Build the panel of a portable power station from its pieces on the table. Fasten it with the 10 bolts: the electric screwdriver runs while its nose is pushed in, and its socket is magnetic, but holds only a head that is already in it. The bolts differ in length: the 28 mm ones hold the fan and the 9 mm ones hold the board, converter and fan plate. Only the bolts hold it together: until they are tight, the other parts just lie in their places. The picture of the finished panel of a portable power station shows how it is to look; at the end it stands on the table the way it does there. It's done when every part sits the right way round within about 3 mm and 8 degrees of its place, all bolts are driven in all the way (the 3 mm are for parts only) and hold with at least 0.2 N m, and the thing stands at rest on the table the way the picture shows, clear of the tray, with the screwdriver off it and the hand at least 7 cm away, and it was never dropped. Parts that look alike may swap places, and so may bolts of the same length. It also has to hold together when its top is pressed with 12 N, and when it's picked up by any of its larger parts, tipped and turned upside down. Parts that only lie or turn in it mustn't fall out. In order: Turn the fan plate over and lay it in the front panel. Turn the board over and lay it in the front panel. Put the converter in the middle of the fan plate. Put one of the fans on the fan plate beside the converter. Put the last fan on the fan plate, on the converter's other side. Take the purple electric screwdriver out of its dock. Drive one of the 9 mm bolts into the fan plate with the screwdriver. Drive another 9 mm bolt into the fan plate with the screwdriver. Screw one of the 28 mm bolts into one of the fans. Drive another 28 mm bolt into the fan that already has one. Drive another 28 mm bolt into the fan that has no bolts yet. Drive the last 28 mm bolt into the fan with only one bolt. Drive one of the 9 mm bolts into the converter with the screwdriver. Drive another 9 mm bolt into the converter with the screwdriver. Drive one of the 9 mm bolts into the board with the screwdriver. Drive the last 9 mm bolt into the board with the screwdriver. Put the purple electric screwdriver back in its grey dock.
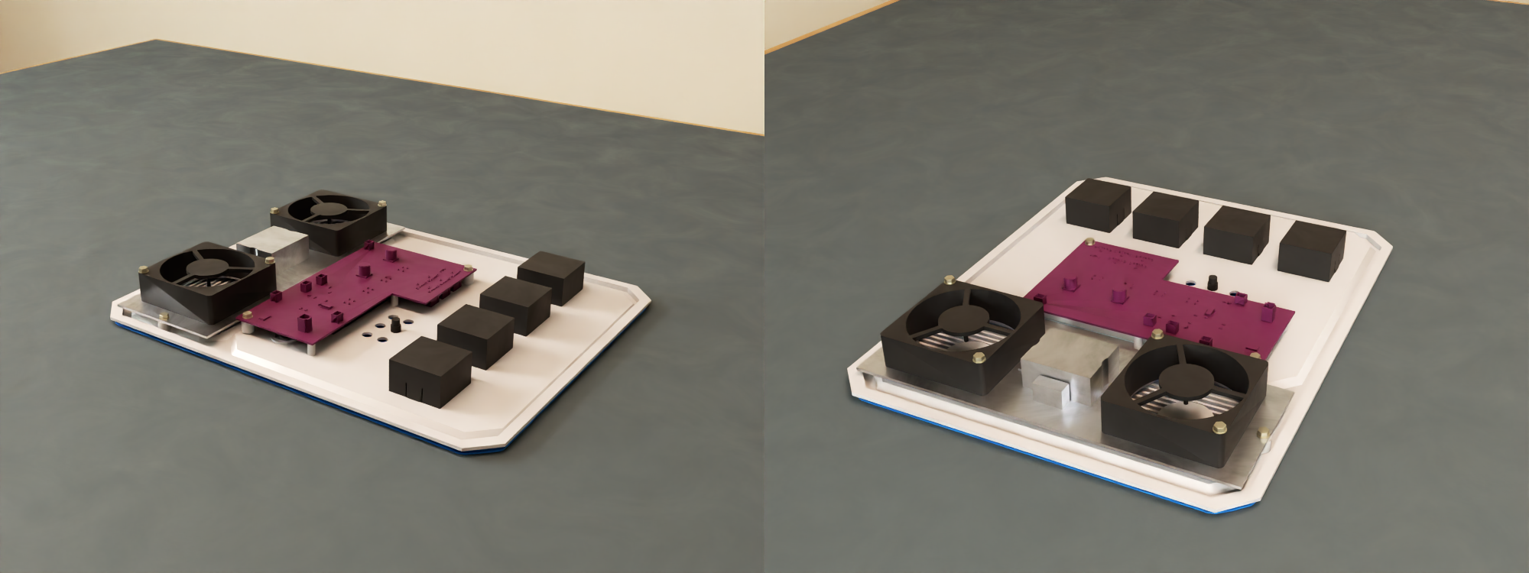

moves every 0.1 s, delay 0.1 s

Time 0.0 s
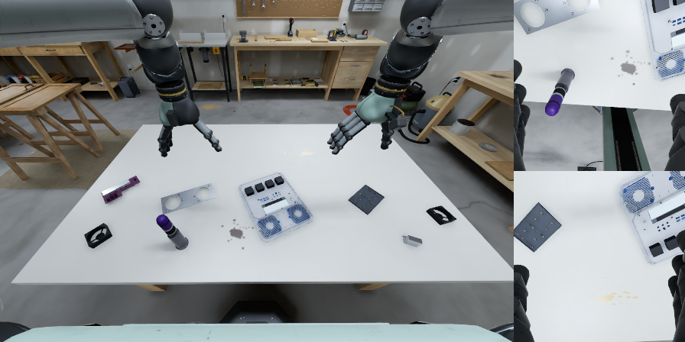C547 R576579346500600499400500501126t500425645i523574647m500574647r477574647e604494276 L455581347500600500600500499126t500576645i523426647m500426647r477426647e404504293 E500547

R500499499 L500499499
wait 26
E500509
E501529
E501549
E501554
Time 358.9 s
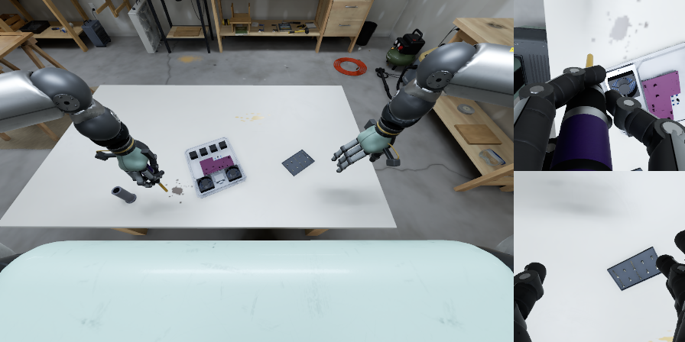C561 R587623326500600500401500484116t500434647i523586641m500568648r477586640e635533275 L415629319501600500502500600025t500511644i523496646m500469646r477507640e363540271 E500560

Rt500493498i500510493
Ri500507495r500505496
Ri500505496r500504496
Rt500499500i500503497
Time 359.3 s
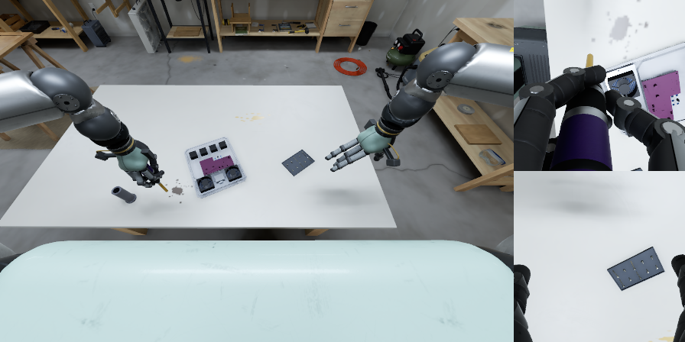C561 R587623326500600500401500484126t500425645i523601631m500573647r477599631e635533275 L415629319501600500502500600025t500511644i523496646m500469646r477507640e363540271 E500560

Lr500500501
Rt500501500m500499500
R498502501t500505500i500503497m500496500r500501500 Lr500501500
R495505504t500508500m500493500
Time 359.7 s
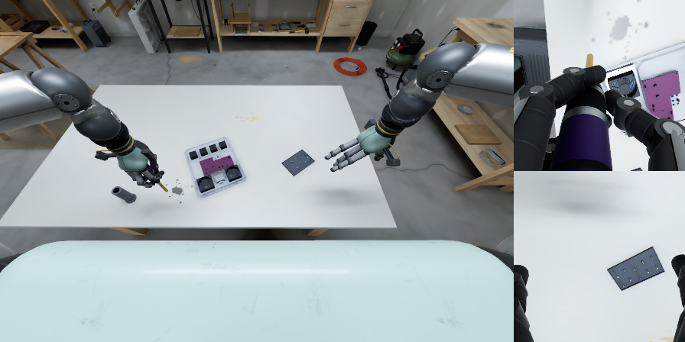C561 R587623326500600500401500485126t500425645i523599633m500573647r477602629e635533275 L415629319501600500502500600025t500511644i523496646m500469646r477506641e363540271 E500560

R490511509t500510500m500491500
R485517513t500511500m500490500
R480524518t500509500m500490500
R476530522t500507500m500496500
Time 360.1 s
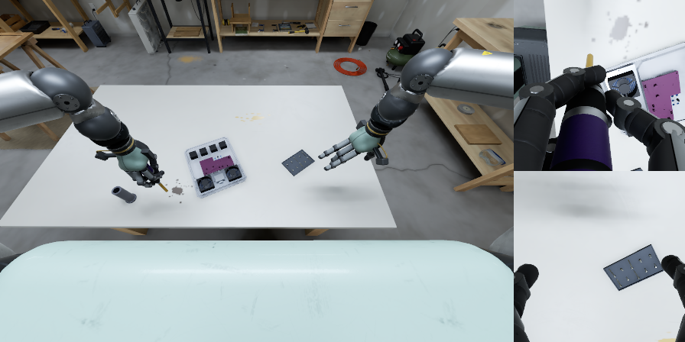C561 R582629332500600499401500485106t500437645i523598633m500561647r477603629e629534285 L415629319501600500502500600025t500511644i523496646m500469646r477506641e363540271 E500560

R473534525m500496500
R473533526t500498500i500503497m500495500r500499501 Lm500528490
R473532525t500501501i500501499m500489501r500496504e468513532
R472531525t500506501i500497502m500485501r500494505
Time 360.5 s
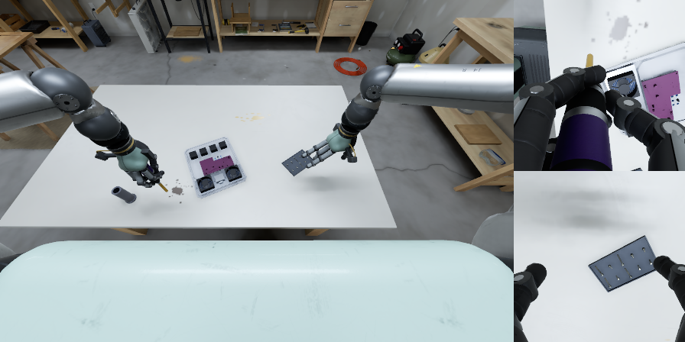C561 R571644343500600499401500485097t500440646i523598633m500555647r477603629e616539300 L415629319501600500502500600025t500511644i523496646m500469646r477506641e363540271 E500560

R474528523t500500499i500499500m500504499r500497503 Li500499501
R479523520501500501500t500501499i500508493m500508499r500503497
R486516514 Lr500502499
R491510508
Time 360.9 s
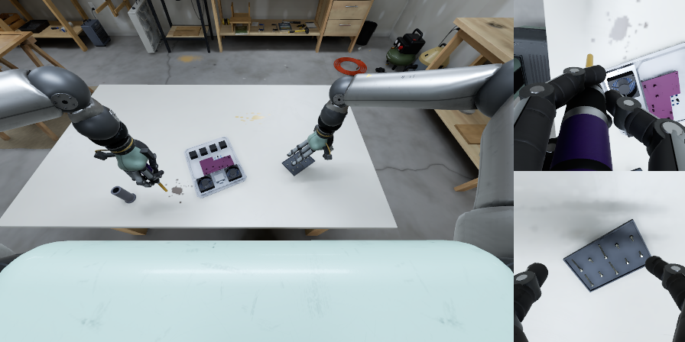C561 R561655353500600499401500485094t500442646i523596635m500554647r477600631e605546309 L415628318501600500502500600025t500511644i523496647m500469646r477506641e363539270 E500560

R496505503i500504496
Ri500502498 Lr500501499
R501499499i500502498
Ri500504496
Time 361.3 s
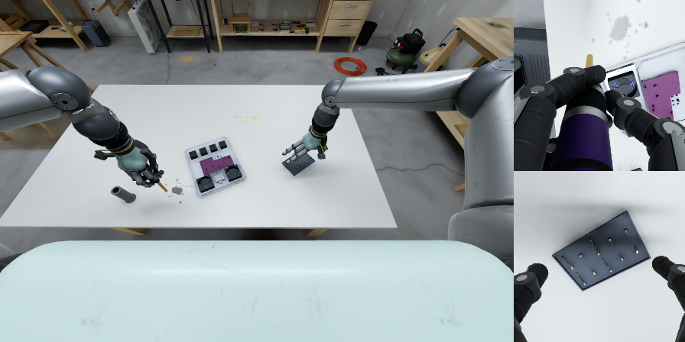C561 R559657355500600500401500485095t500443645i523600631m500556647r477602629e603547310 L415628318501600500502500600025t500511644i523496647m500469646r477507640e363539271 E500560

hold
Ri500504497
Ri500502498
Ri500502498
hold
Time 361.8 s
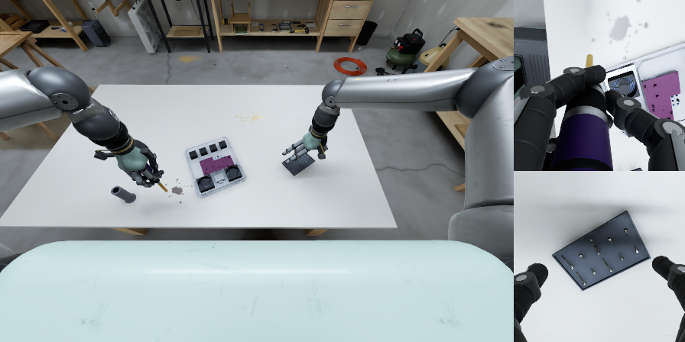C561 R559657355500600500401500485095t500443645i523603629m500556647r477602629e603547310 L415628318501600500502500600025t500511644i523496647m500469646r477507640e363539271 E500560

hold
Lt500480490
hold
hold
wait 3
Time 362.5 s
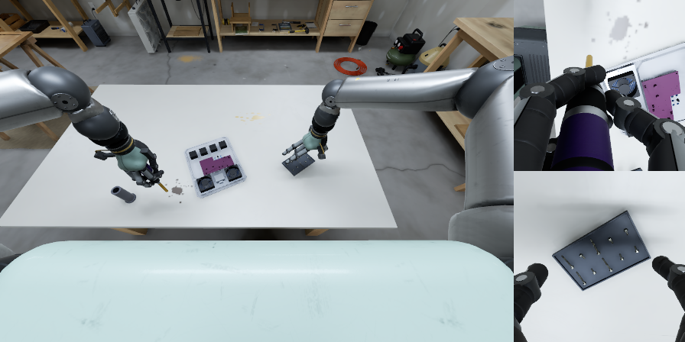C561 R559657355500600500401500485095t500443645i523603629m500556647r477602629e604547310 L415628318501600500502500600025t500511644i523496647m500469646r477507641e363539271 E500560

hold
hold
hold
Lr500499500
hold
hold
Lr500501500
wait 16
R500501499500499500500t500503500m500497500
R498505501500498500500t500506500m500494500
R496513503500495500500t500510500m500491500
R494522505501491499500t500510499m500489498
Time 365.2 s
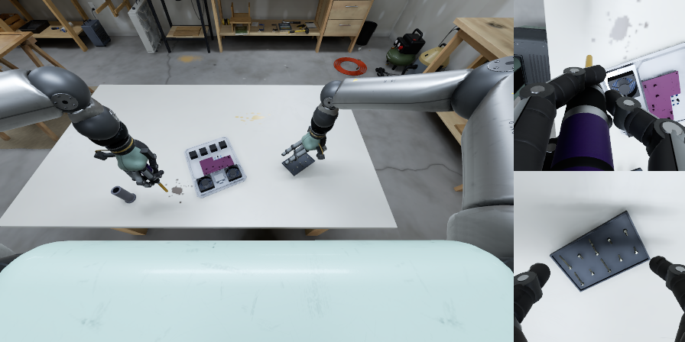C561 R558660356500600499402500481085t500448645i523603629m500551647r477602629e601548311 L415628318501600500502500600025t500511644i523496647m500469646r477507641e363539271 E500560

R492529507501489499500t500508498m500489493 Lr500499500
R490532507500488499500t500506497m500489489e475517511
R491527506500490499500t500505495m500490486 Le501498503
R494518504501493500500t500506492m500490490 Lr500501500
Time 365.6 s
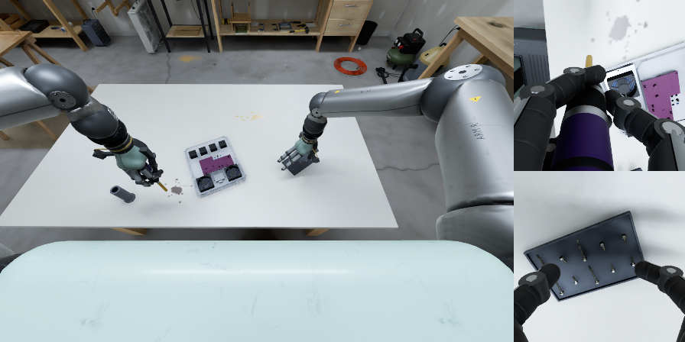C561 R554672359502600499406501465061t500456643i523603629m500535636r477602629e592554315 L415627318501600499502501600025t500511644i523496647m500468646r477506640e363539270 E500560

R498509502501496500500t500508489m500490495
Rt500509489m500490499
Rt500509492m500489500
Rt500507496m500489500
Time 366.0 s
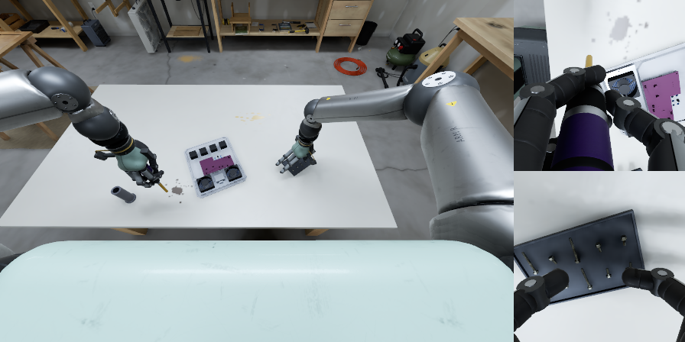C561 R553676360502600500408502461038t500468630i523603629m500523631r477602629e590556316 L415628318501600500502500600025t500511644i523496647m500468646r477507641e363539271 E500560

Rt500506499m500489500
Rt500505500m500495499
Rt500506501m500496500
Rt500508501m500498500
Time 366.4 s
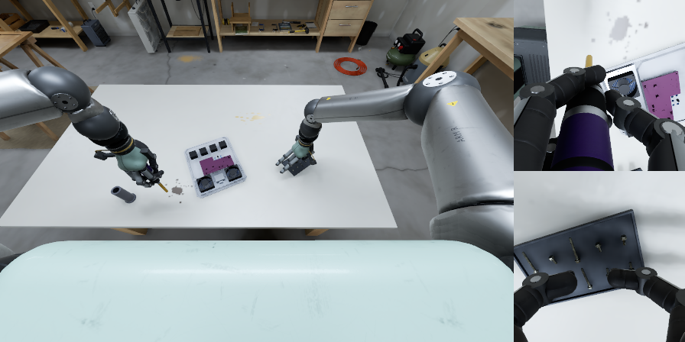C561 R553676360502600500408502461022t500474629i523603629m500514631r477602629e590556316 L415628318501600500502500600025t500511644i523496647m500468646r477507641e363539270 E500560

Rt500510500
Rt500502499m500499499
Rt500501499i500498502m500496498r500498502
Rt500502498i500494505m500493496r500494505
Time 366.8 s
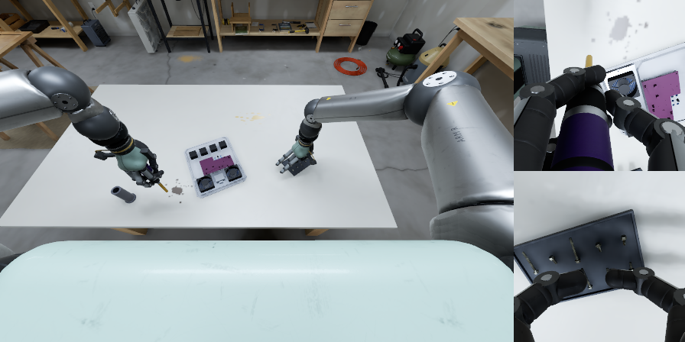C561 R553676360502600500408502461014t500480629i523603629m500512630r477602629e590556316 L415628318501600500502500600025t500511644i523496647m500468646r477507641e363539270 E500560

Rt500504498m500493496r500494505
Rt500504498i500494505m500495498r500494505
Rt500504499i500494505r500494505
Rt500503502i500506495m500507504r500506495
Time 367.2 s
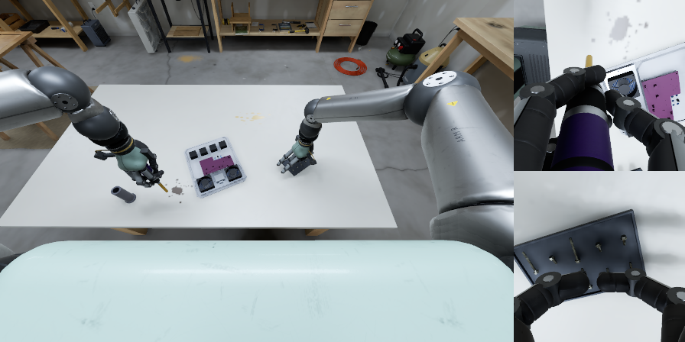C561 R553676360502600500408502461004t500483627i523596635m500505627r477595635e590556316 L415628318501600500502500600025t500511644i523496647m500468646r477507641e363539270 E500560

Ri500507494
Ri500505496
Ri500503497
Ri500502498
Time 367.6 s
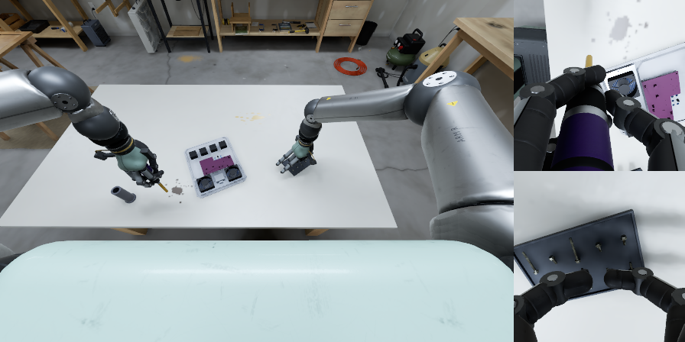C561 R553676360502600500408502461009t500485629i523601631m500512630r477602629e590556316 L415628318501600500502500600025t500511644i523496647m500468646r477507641e363539270 E500560

hold
hold
hold
hold
hold
hold
hold
hold
hold
hold
hold
hold
Li500501500
Li500501500
Li500499500
Li500499500
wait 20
Li500499501
hold
hold
R501501499
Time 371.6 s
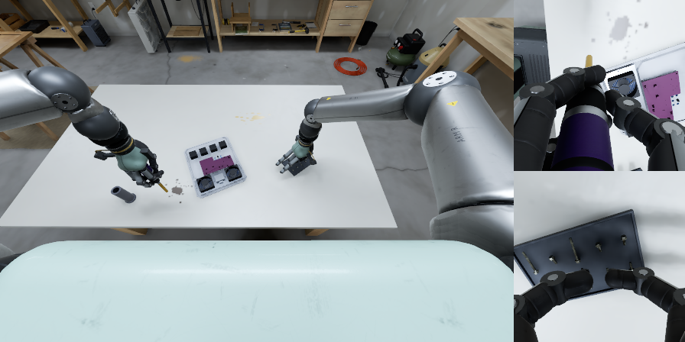C561 R553676360502600500408502461009t500485629i523603629m500512631r477602629e590556316 L415628318501600500502500600025t500511644i523496647m500469646r477507641e363539270 E500560

R501504499500499500500
R500509499500497501500
R500517499501496501500
R500521499501496500500
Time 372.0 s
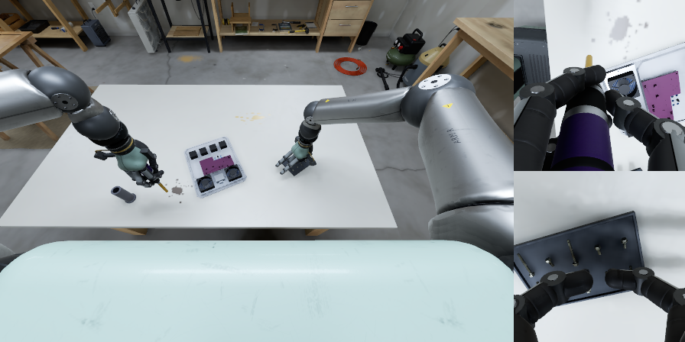C561 R553681360501600500409501458009t500485629i523603629m500512631r477602629e589559316 L415628318501600500502500600025t500511644i523496647m500469646r477507641e363539271 E500560

R500518498500497500500e493518499
R500513498500498500500
R501510498e498514498
R501507499
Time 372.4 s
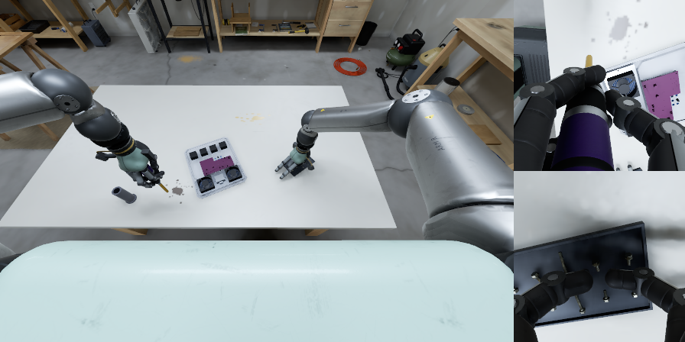C561 R552688360502600500411501455009t500485629i523603629m500512631r477602629e587566315 L415629318501600500502500600025t500511644i523496647m500469646r477507641e363539271 E500560

R502504499
R500502499
hold
hold
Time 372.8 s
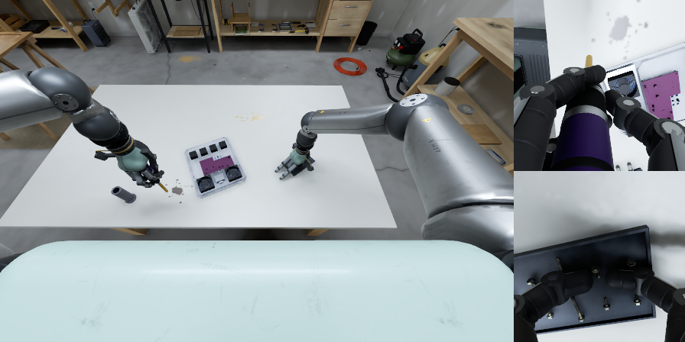C561 R553689360502600500411502455009t500485629i523603629m500512630r477602629e587567315 L415628318501600500502500600025t500511644i523496647m500469646r477507641e363539271 E500560

Rt500502500m500499500
Rt500505500m500495500
hold
Rt500504500m500495500
Rt500504500m500495500
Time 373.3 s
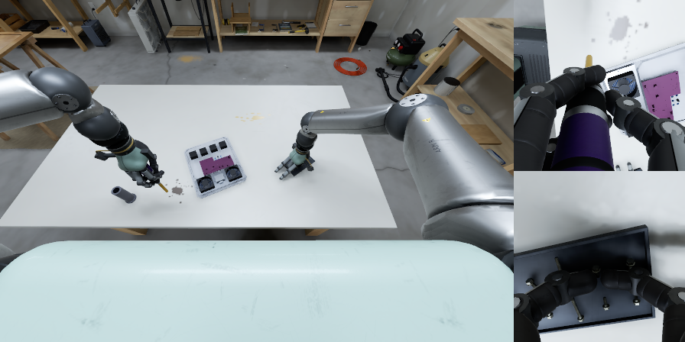C561 R552689360502600500411502455000t500490629i523603629m500508630r477602629e587567315 L415628318501600500502500600025t500511644i523496647m500469646r477507641e363539271 E500560

Rt500504500
Rt500499500m500499500
Rt500501499i500498502m500497498r500498501
Rt500503497i500494505m500494496r500494505
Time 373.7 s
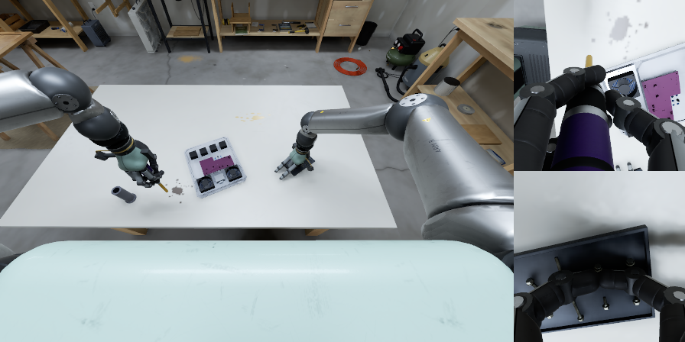C561 R552689360502600500411502455000t500491629i523603629m500506630r477602630e587567315 L415628318501600500502500600025t500511644i523496647m500469646r477507641e363539271 E500560

R502498499m500494496r500494505
R502496499t500504497i500494505m500493496r500494505
R502493500i500494505r500494505
R501490499i500494505r500493505
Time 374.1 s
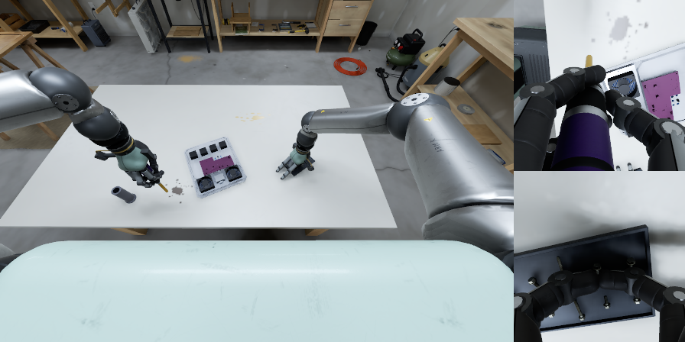C561 R553688360502600500411502455000t500491628i523596635m500505630r477595635e588566315 L415628318501600500502500600025t500511644i523496647m500469646r477507641e363539271 E500560

R501486499t500504498i500493505r500493504
R501484500r500493504
R501485500r500493504
R501488499i500498501m500493496r500493504
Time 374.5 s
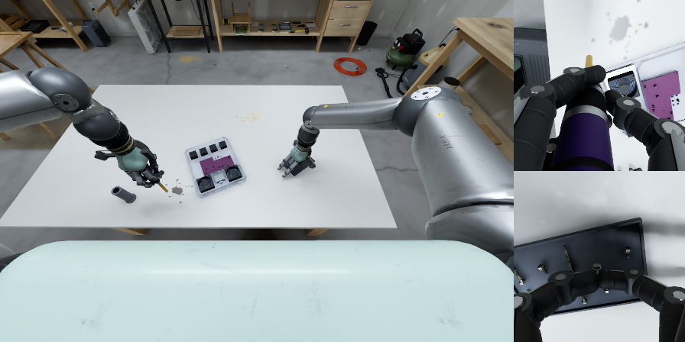C561 R553682360502600500411502455000t500491628i523589640m500505630r477587641e590563315 L415628318501600500502500600025t500511644i523496647m500469646r477507641e363539271 E500560

R500493499i500497501r500493504
R501497499i500497502r500493503
Ri500496502
Ri500495502
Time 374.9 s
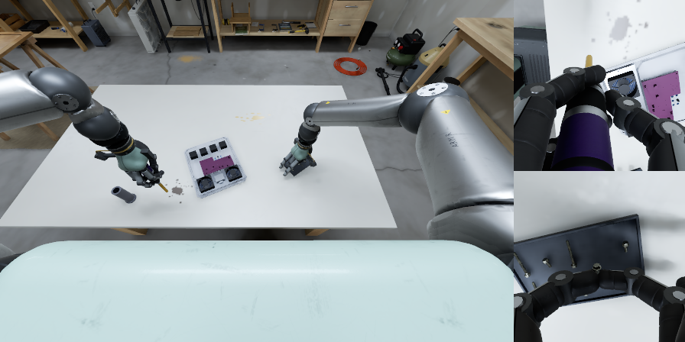C561 R553680360502600500411502455000t500491628i523586642m500505630r477578645e590561315 L415628318501600500502500600025t500511644i523496647m500469646r477507641e363539271 E500560

Ri500498501
Ri500497501
Ri500496502
Ri500496502
Ri500497501
hold
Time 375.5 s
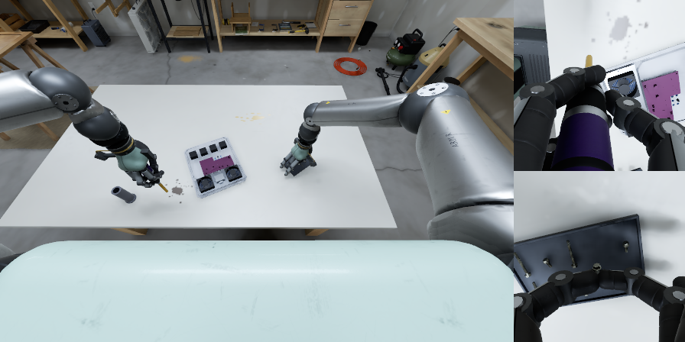C561 R553680360502600500411502455000t500491628i523577645m500505630r477577645e590561315 L415628318501600500502500600025t500511644i523496647m500469646r477507641e363539271 E500560

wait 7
Li500500501
Li500500501
Li500500499
hold
hold
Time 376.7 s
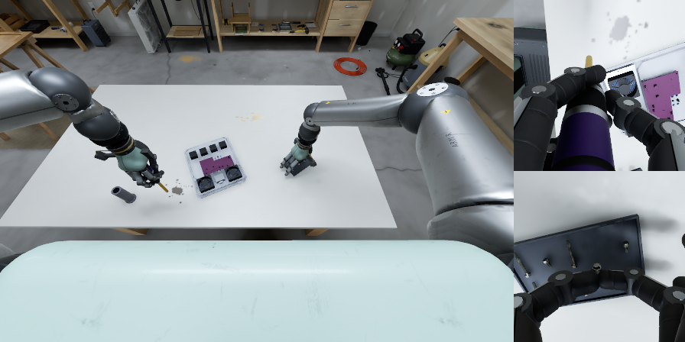C561 R553680360502600500411502455000t500491628i523578645m500505630r477577645e590561315 L415628318501600500502500600025t500511644i523496646m500469646r477507641e363539271 E500560

Li500499501
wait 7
Rm500492495
hold
hold
Lt500481490
hold
R500495499
R500490499500501501500
R500485496500508502500
R500482491500516503500
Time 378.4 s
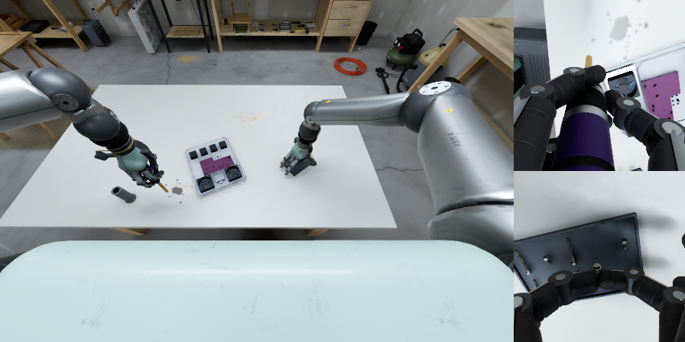C561 R553677360501600500410501457000t500491628i523578645m500505630r477577645e593560314 L415628318501600500502500600025t500511644i523496647m500469646r477507641e363539270 E500560

R498485487499524505500 L507498500
R498491484498531507500 L514498502e508490514
R498494482497535507500 L522499505
R498494482496536507500e521506487 L528499507500501500500
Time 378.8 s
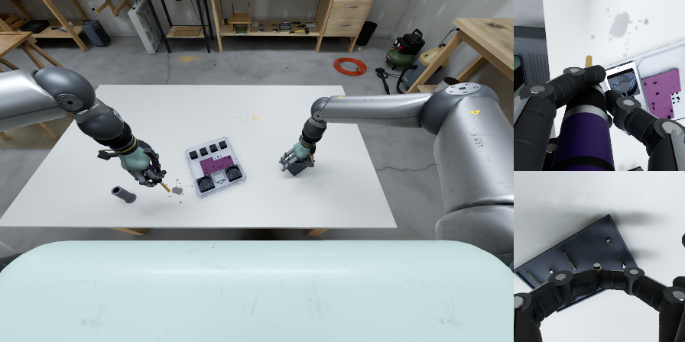C561 R551672354493600500400493496000t500491628i523578645m500505630r477577645e603561310 L419628320501600500502500600025t500511644i523496647m500469646r477507641e366536276 E500560

R497494482495535507500 L537500508t500480490i500501500
R496494482494535507500 L545499510501501499500
R496495482493536507500 L550498511
R497494483493535507500 L550497511500501500500e537491540
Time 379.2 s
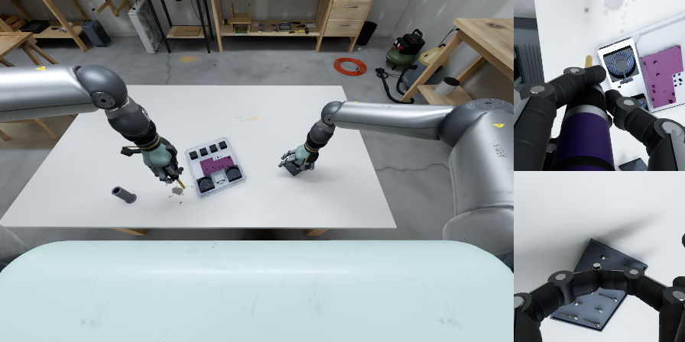C561 R549670347483598499414485549000t500491628i523578645m500505630r477577645e612565303 L436629324501600500503500600025t500511644i523496647m500469646r477507641e377533291 E500560

R497494482491534507500e517506485 L550499511500502500500
R496494482490534508500 L550500512
R494495485491533510500 L550500512500501499500
R492497486492532512500 L550500512501501499500
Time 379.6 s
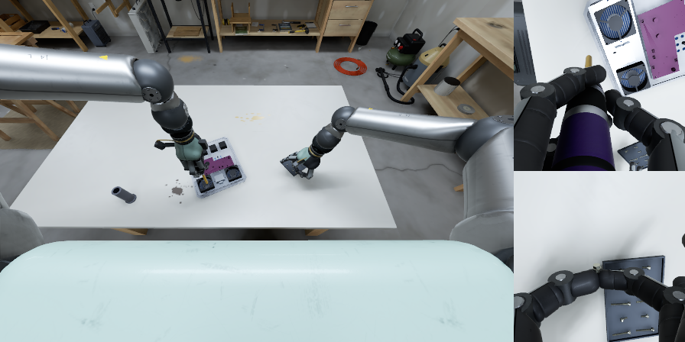C561 R546668339471596498452487587000t500491628i523578645m500505630r477577645e619568295 L458630329501600500505500600025t500511644i523496647m500469646r477507641e395531307 E500560

R490498488493530517500 L551500512501502499500e545500525
R488500491495528521500e523513469 L551501511
R486502495497524525500 L550501512
R484503498499521528500 L551501513501501499500
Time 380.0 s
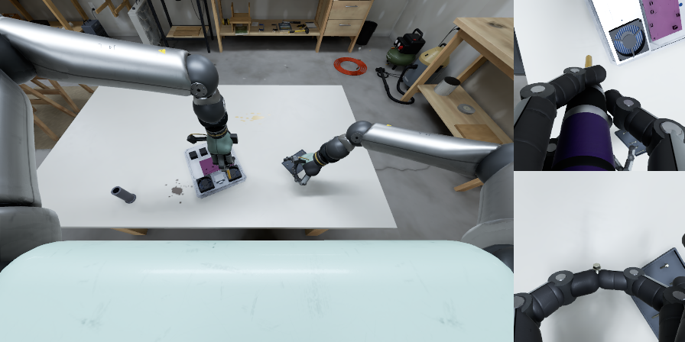C561 R541667336447585508497489599000t500491628i523578645m500505630r477577645e629574281 L480630334502600501507499600025t500511644i523496647m500469646r477507641e416531317 E500560

R482505502501517531500 L551500513501502499500
R481506506504513533500 L548499511e548502510
R480508507505511534500 L548499512500501499500
R479508506505510533500 L547499512501501499500
